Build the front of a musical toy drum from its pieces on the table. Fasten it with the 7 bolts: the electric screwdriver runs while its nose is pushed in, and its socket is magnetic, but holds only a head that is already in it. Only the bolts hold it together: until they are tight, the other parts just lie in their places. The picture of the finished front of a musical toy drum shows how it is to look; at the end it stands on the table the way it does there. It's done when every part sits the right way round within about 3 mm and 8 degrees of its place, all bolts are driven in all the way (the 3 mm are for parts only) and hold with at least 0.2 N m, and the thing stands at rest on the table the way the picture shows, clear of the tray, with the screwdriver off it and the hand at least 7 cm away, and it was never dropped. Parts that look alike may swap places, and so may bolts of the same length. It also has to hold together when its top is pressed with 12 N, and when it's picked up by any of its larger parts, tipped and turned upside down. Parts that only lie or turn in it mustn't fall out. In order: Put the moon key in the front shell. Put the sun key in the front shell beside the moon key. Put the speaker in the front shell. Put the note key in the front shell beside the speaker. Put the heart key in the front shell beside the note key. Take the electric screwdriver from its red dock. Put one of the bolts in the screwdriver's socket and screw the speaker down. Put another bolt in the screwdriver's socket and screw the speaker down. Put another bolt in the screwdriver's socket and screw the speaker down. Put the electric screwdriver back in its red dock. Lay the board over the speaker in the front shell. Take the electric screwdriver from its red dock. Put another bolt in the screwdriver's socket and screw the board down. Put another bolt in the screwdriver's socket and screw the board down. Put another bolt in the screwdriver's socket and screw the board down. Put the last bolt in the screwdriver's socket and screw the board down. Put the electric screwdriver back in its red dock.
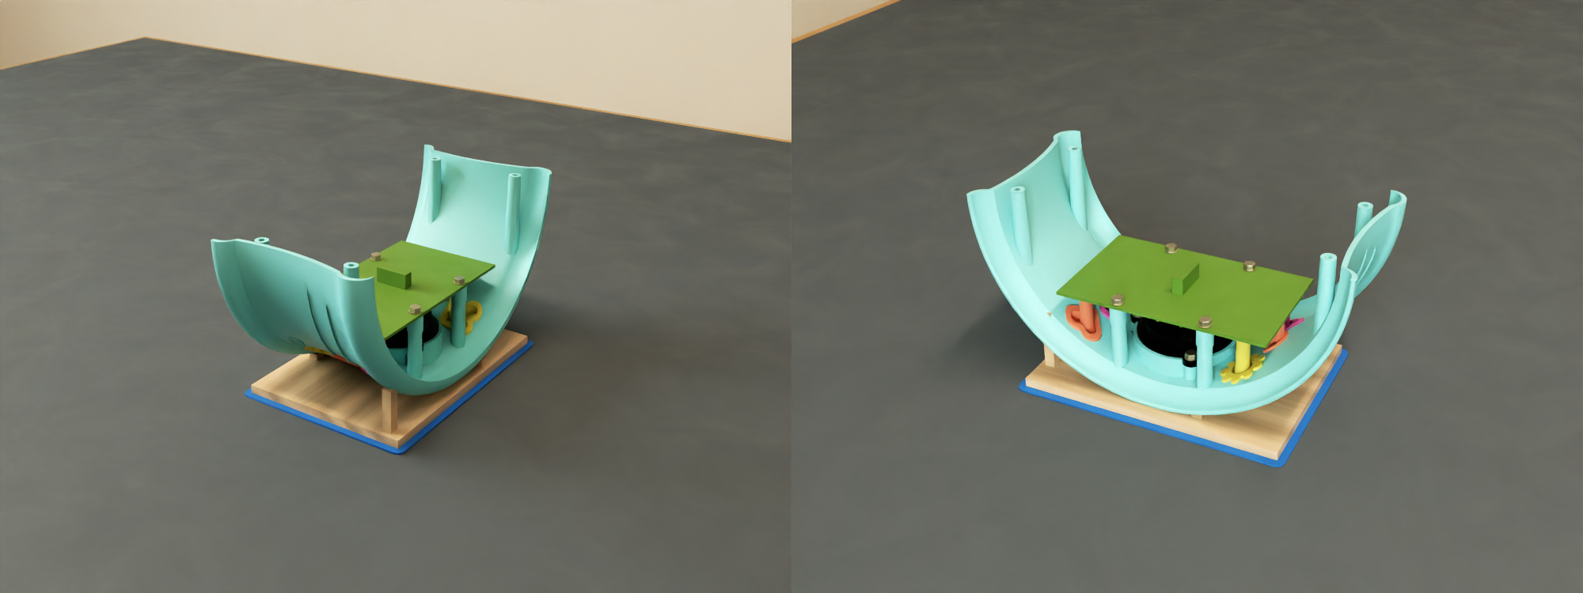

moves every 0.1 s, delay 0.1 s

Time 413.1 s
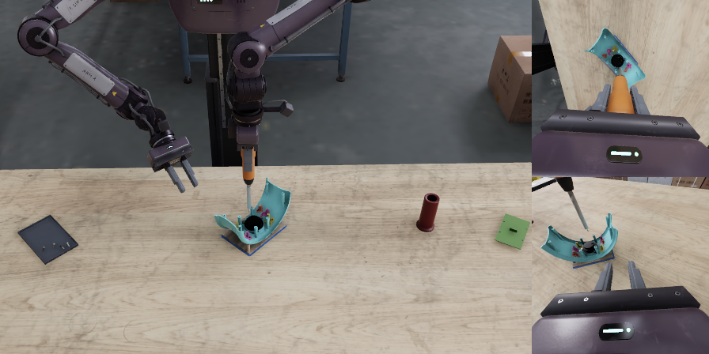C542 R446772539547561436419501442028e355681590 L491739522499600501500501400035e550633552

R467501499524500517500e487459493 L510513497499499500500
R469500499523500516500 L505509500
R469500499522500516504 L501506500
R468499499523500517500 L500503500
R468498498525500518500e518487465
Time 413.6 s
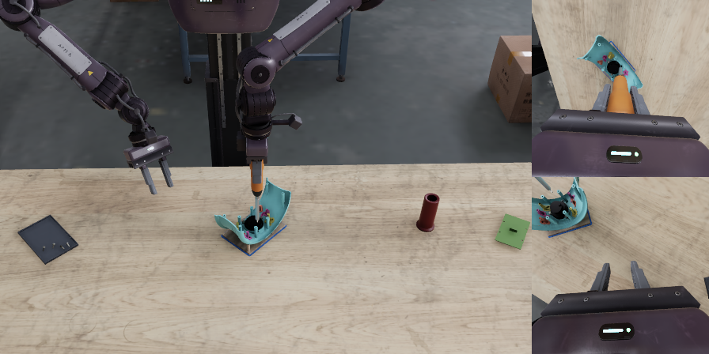C542 R429772539523592469419501441037e353666585 L494745521499600500501500400035e551636552

R471497498523500517500
R475497499519500515503
R483499501514501511500 L501498502
R491499501509501507500
R496499502
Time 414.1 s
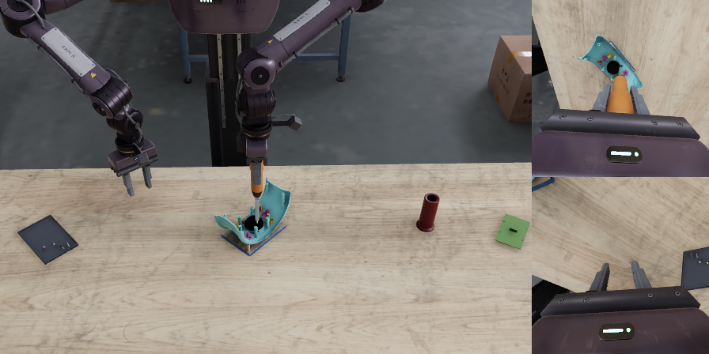C542 R417771539501600499419501442040e361663572 L494745521499600500501500400035e551636552

hold
R500499501501500501500
hold
hold
hold
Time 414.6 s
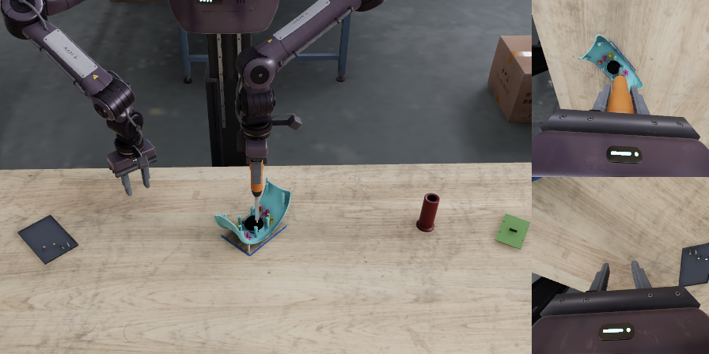C542 R416771539500600501418501442040e362662571 L494745521499600500501500400035e551636552

hold
hold
hold
hold
hold
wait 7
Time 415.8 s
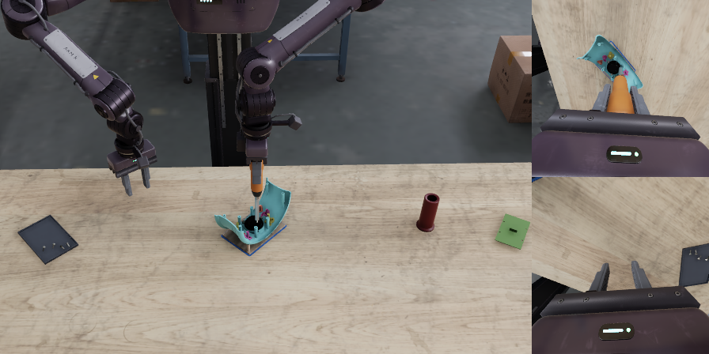C542 R416771539500600501418501442040e362662571 L494745521499600500501500400035e551636552

hold
hold
hold
hold
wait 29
L501501501
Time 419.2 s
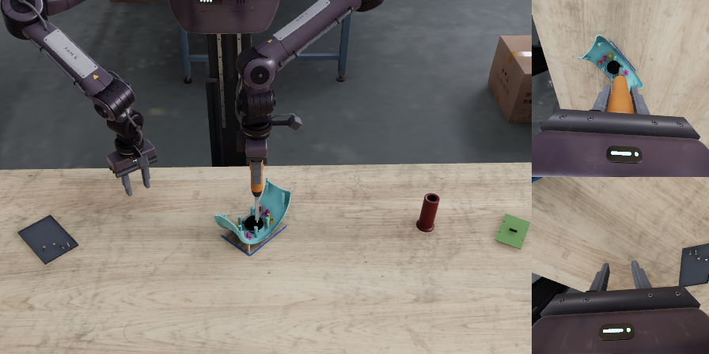C542 R416771539500600501418501442040e362662571 L494745521499600500501500400035e551636552

L501506501
L500512501
L500515499e491508496
L501512499
L500506501
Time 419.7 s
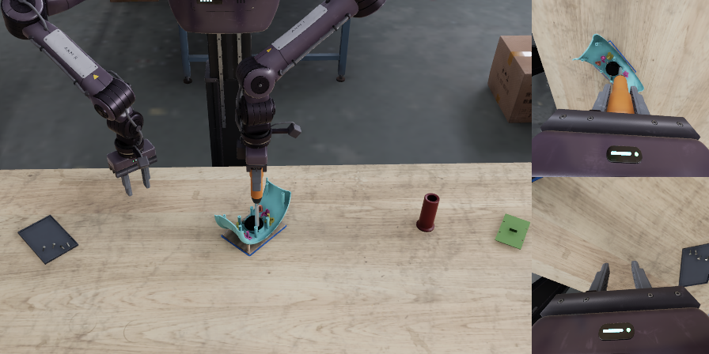C542 R416771539500600501418501442040e362662571 L493751520499600500501500400035e549640550

L500502501
L500500501
L501500502
L501501502
hold
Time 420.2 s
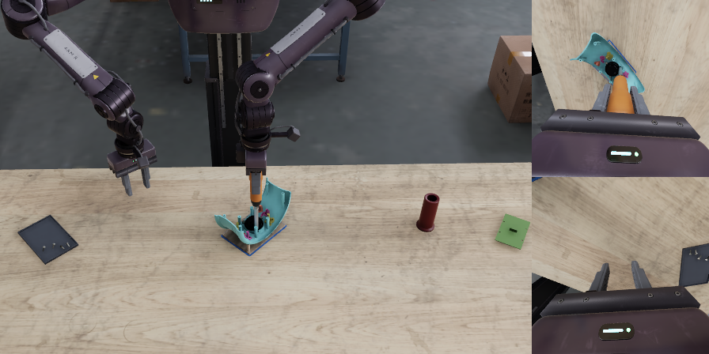C542 R416771539500600501418501442040e362662571 L493753521499600500501500400035e548641550

hold
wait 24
L501499501
L501500501
hold
L501500502
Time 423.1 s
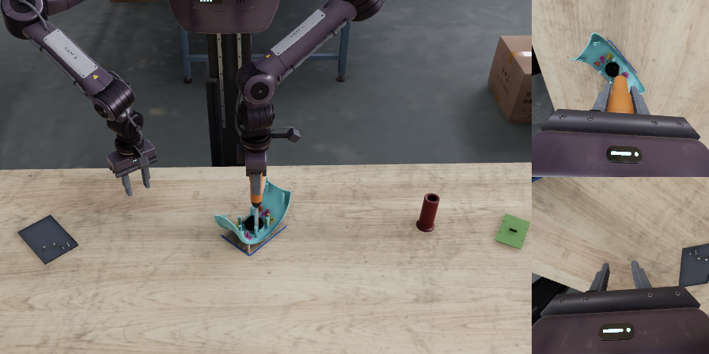C542 R416771539500600501418501442040e362662571 L493753521499600500501500400035e548641550

L501500502
L501501502
L501501501
hold
hold
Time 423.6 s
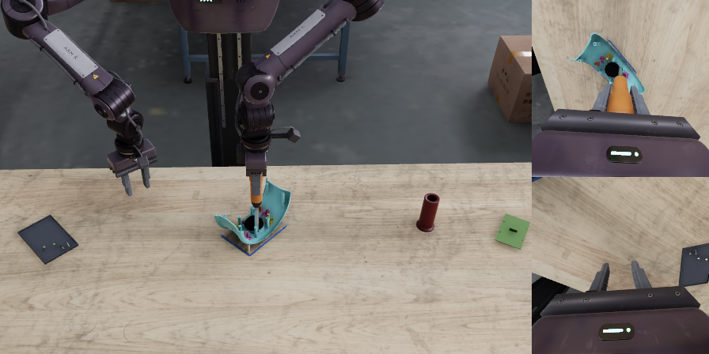C542 R416771539500600501418501442040e362662571 L493753521499600500501500400035e548641550

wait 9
L501502502
hold
L501503501
L502503501
L502504501
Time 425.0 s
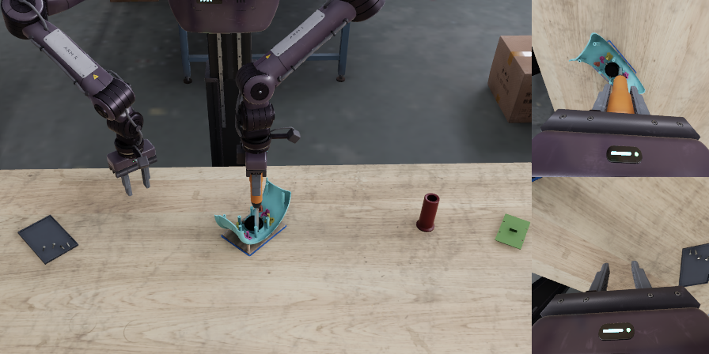C542 R416771539500600501418501442040e362662571 L493754520499600500501500400035e548641550

L502505501
hold
hold
hold
L501502501
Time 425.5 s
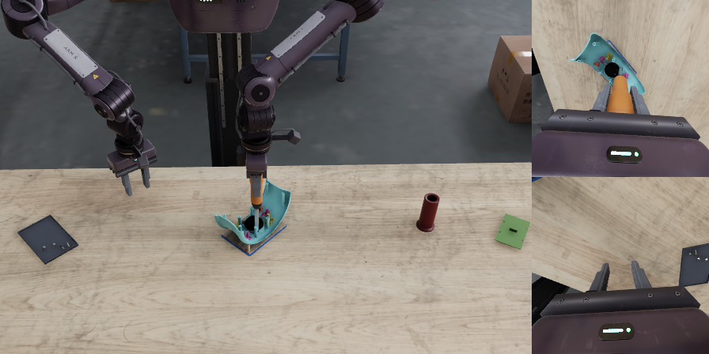C542 R416771539500600501418501442040e362662571 L493754520499600500501500400035e548642550

hold
hold
L501503501
hold
hold
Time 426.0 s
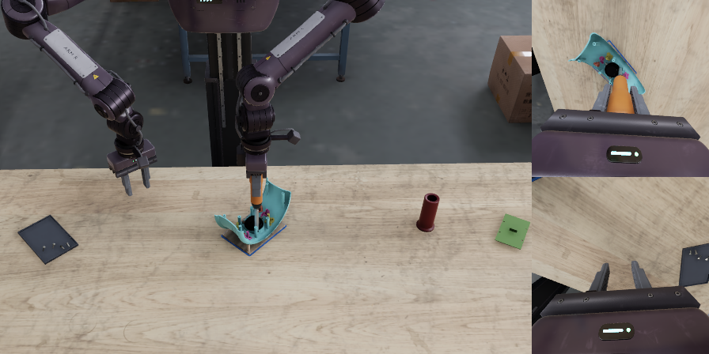C542 R416771539500600501418501442040e362662571 L493754520499600500501500400035e548642550

L501503501
hold
L501504501
hold
hold
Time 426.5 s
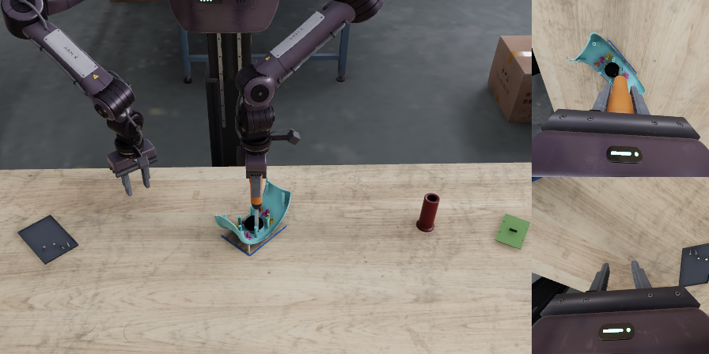C542 R416771539500600501418501442040e362662571 L493755520500600500501500400035e547642550

hold
hold
L501503502
hold
hold
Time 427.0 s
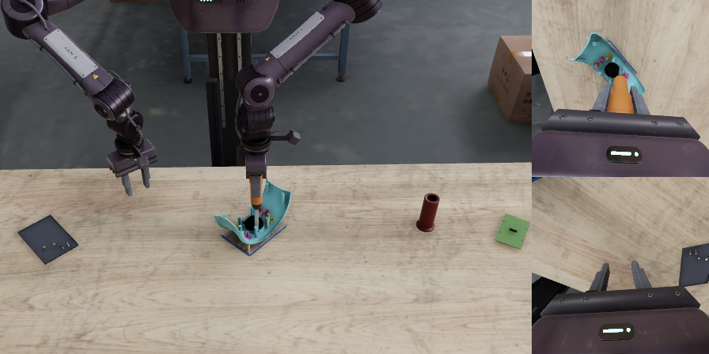C542 R416771539500600501418501442040e362662571 L493755521500600500501500400035e548642550

L501503501
hold
hold
hold
hold
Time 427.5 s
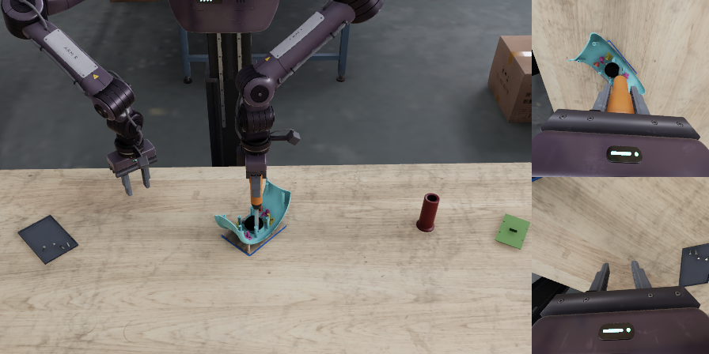C542 R416771539500600501418501442040e362662571 L493755520500600500501500400035e547642550

L501503501
hold
L501504501
hold
hold
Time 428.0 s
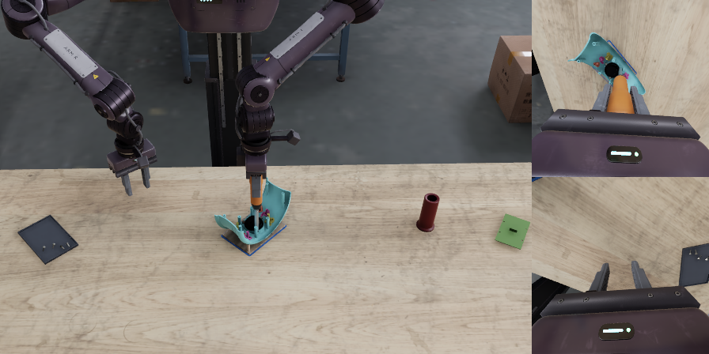C542 R416771539500600501418501442040e362662571 L493755520500600500501500400035e547642550

hold
hold
hold
hold
hold
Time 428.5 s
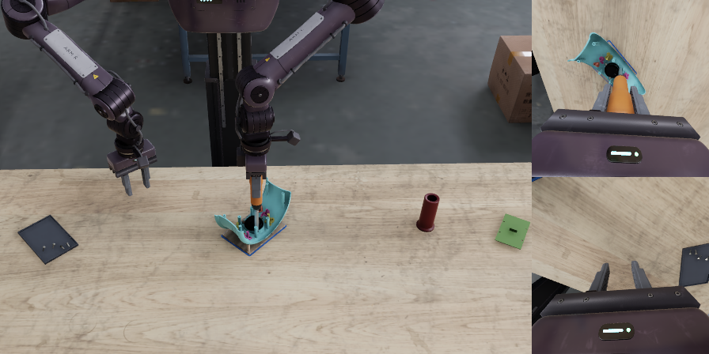C542 R416771539500600501418501442040e362662571 L493755520500600500501500400035e547642550

L501503502
hold
hold
hold
hold
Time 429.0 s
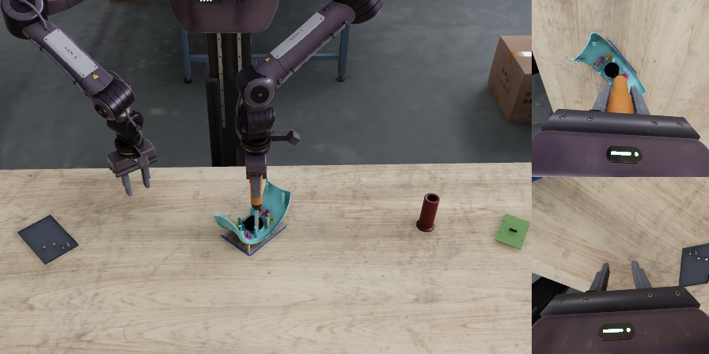C542 R416771539500600501418501442040e362662571 L493755521500600500502500400035e548642550

L501498501500499500500
L501487501500495500500
L502481501500494500500
L501485501500496500500
hold
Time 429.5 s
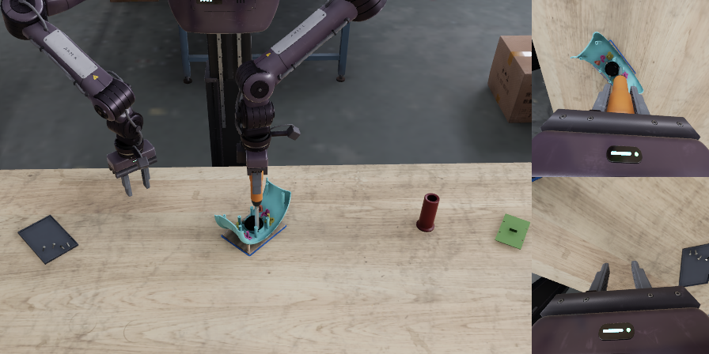C542 R416771538500600501418501442040e362662571 L493750520500600500507500400035e549640551

hold
hold
L501499500
hold
hold
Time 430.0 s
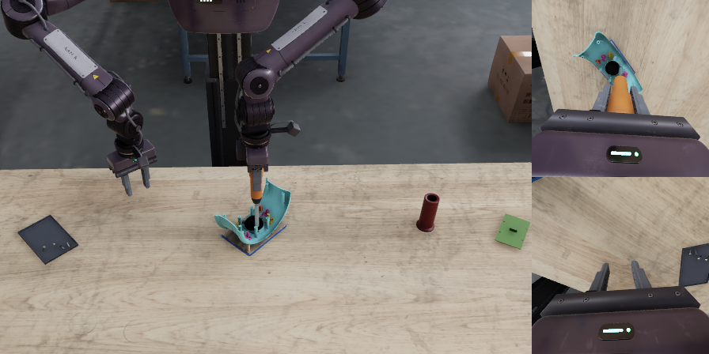C542 R416771539500600501418501442040e362662571 L493750520500600500508500400035e549640551

hold
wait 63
L501495502500501500500
L501490502500502500500
L504482503499503500500
L511473505500505501500e511481507
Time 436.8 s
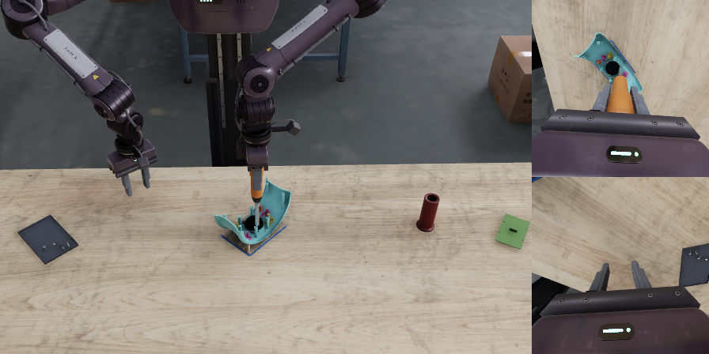C542 R416771539500600501418501442040e362662571 L494747520500600500506500400035e551638551

L524474505500505501500
L541485505
L551493505
L551495504
L551493503e535504522
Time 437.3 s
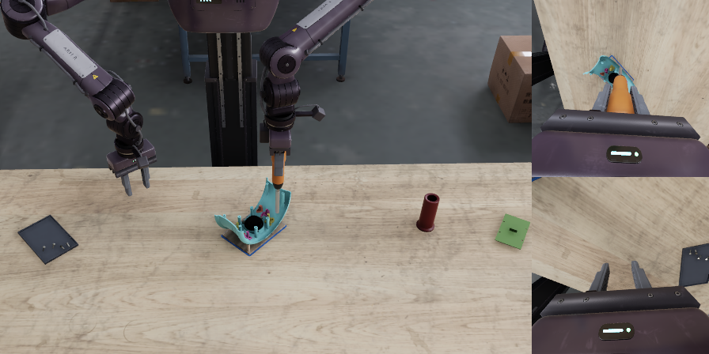C542 R416771539500600501418501442040e362662571 L509739522499600500501500400035e564632558

L552491504e537510526
L552490506
L552491507
L551493507
L551495507
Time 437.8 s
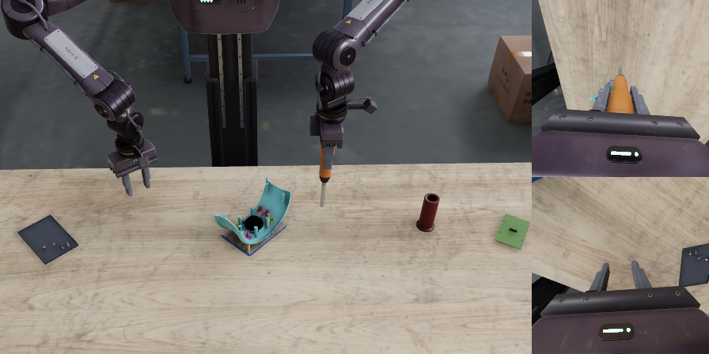C542 R417771539500600501418501442040e362663571 L541735525499600500501500400035e588634578

R500500501 L551496507
L552496507
L553495507e516512526
L553494507
L552493506
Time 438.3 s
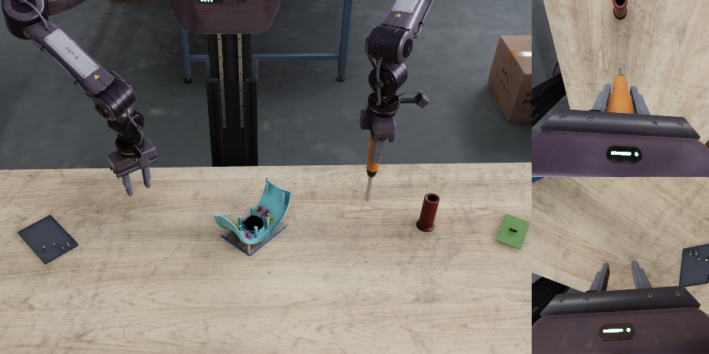C542 R417771539500600501418501442040e362662571 L570733528499600500501500400035e598640594

L550492504
L549491504
L548490505
L544494507
L537503508
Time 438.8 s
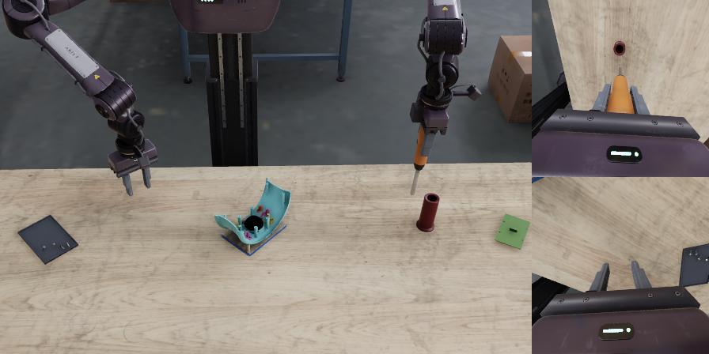C542 R417771539500600501418501442040e362662571 L598730530498600500501500400035e601643602

L525515507
L510526504
L501532502e498510491
L499533502
L499531502
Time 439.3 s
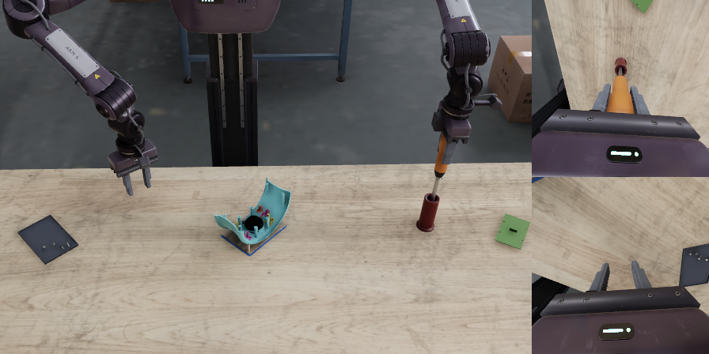C542 R417771539500600501418500442040e362663571 L607743532499600500501500400035e601647601

L498527501e497510489
Re502498498 L498523502
L498516501e497506491
Re502498498 L498507500
L499502502e499503496
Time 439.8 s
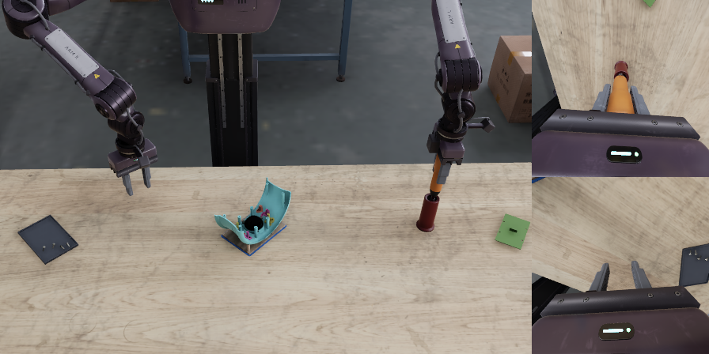C542 R417771539500600501419500442040e362663571 L607756532499600500501500400035e600650597

hold
hold
hold
hold
hold
hold
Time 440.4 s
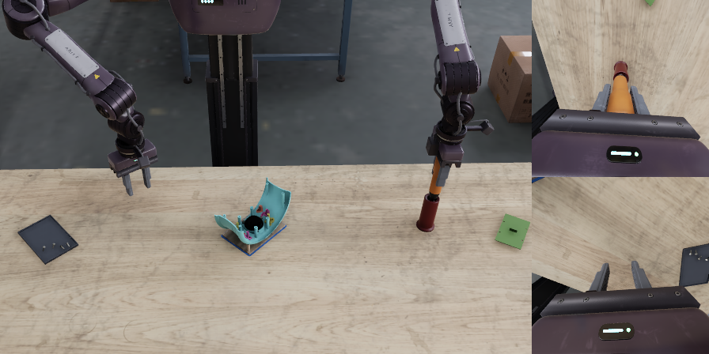C542 R417771539500600501418500442040e362663571 L607757532499600500501500400035e600651597

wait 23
L497499500
L496501498
L497503498
L498504500
L498504501
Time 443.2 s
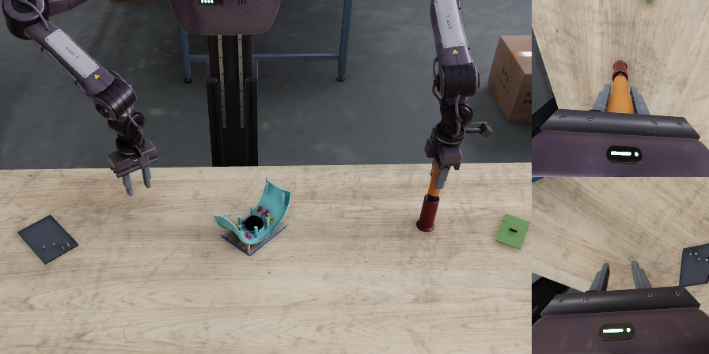C542 R417771539500600501418501442040e362663571 L606759531499600500501500400035e599651596

L499503501
hold
hold
hold
hold
hold
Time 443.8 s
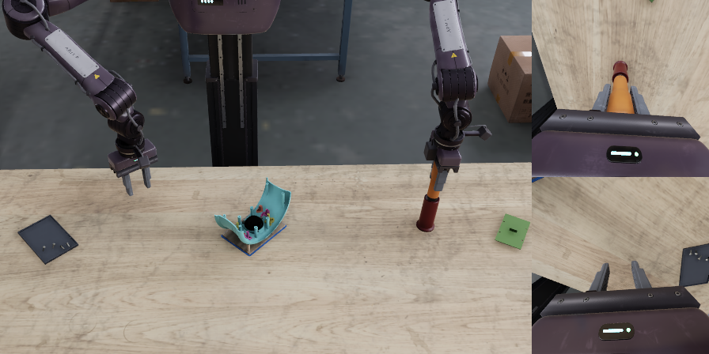C542 R417771539500600501418500442040e362663571 L606760531499600501501501400035e599652595

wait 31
L499500500499500500517
hold
hold
hold
hold
hold
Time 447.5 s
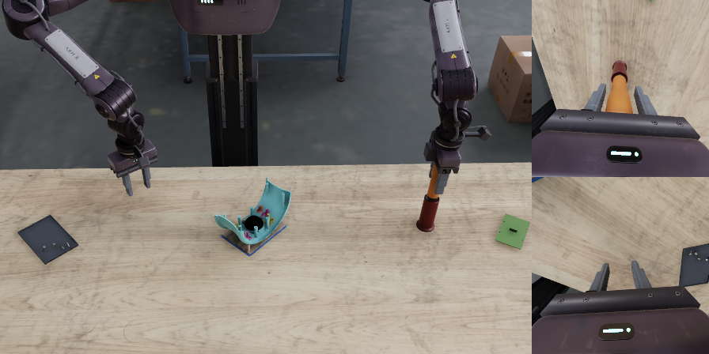C542 R417771539500600501418501442040e362663571 L606761531499600500501500400052e599652595

L499497502
L499492502
L499484501
L498473499
L497463499
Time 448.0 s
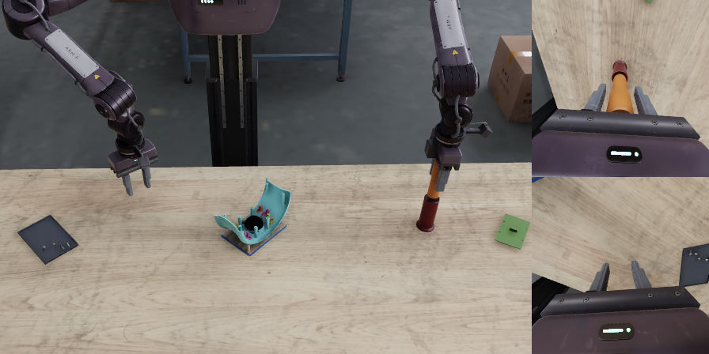C542 R417771539500600501418500442040e362663571 L606756531499600500501500400052e600650597

L497456500
L498456501
L498461501
L498470501
L498480501
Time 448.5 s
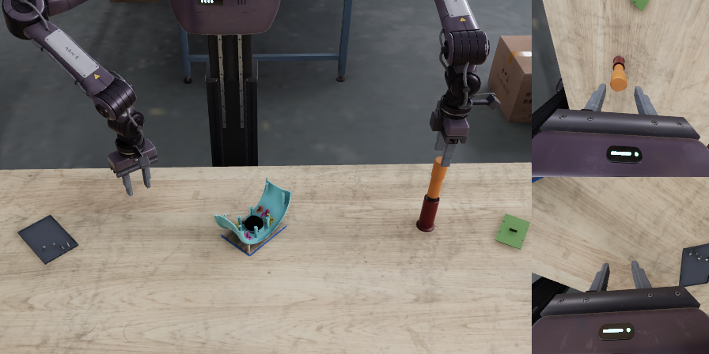C542 R417771539500600501418500442040e362663571 L605736530499600499501499400052e601647602

L499488501
hold
hold
hold
hold
hold
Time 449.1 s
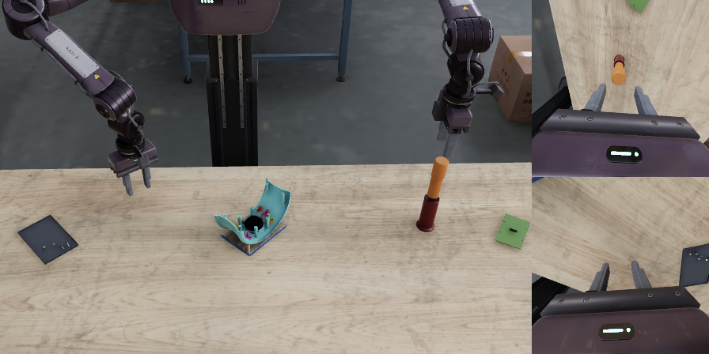C542 R417771539500600501418500442040e362663571 L605730530499600500501500400052e602646603

B500503500
B500510500
B500521500
B500533500
B501542501
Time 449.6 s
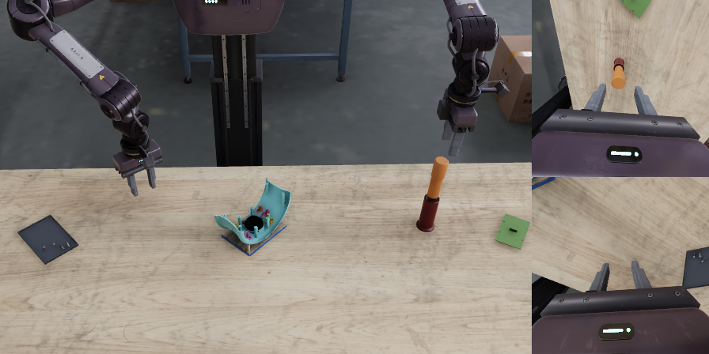C542 R424771539501600501418501442040e370663571 L612729530500600500501500400052e610646603

L505502502 B501548501
B501552501
B500554500
B500552500
B500548500
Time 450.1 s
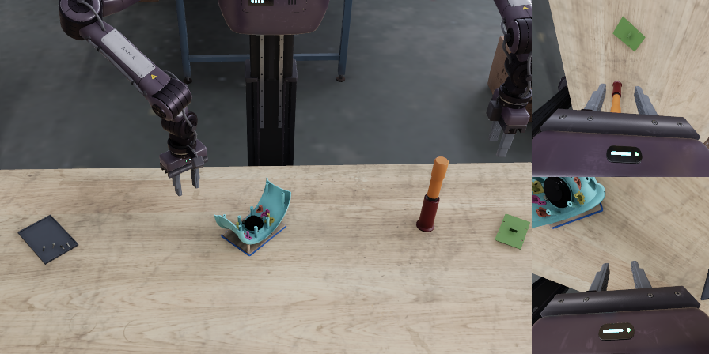C542 R454771539500600501419500442040e399663571 L643730531499600500501500400052e638646603

B501542500
B501534500
B500523501
B500512501
hold
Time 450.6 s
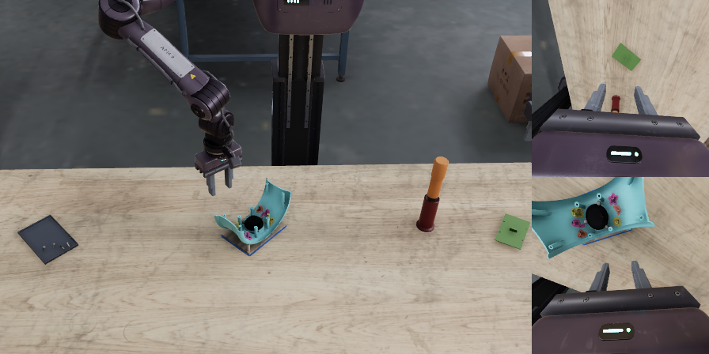C542 R471771538500600501419500442040e415663571 L659731531499600500501500400052e655646603

hold
hold
hold
hold
hold
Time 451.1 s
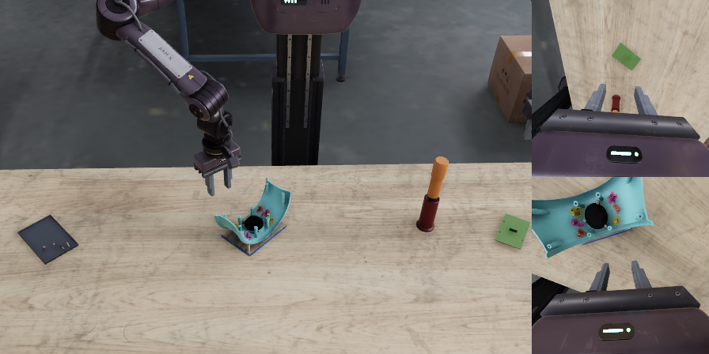C542 R470771538500600501419501442040e415663571 L658730531499600500501500400052e654646603

hold
hold
hold
hold
hold
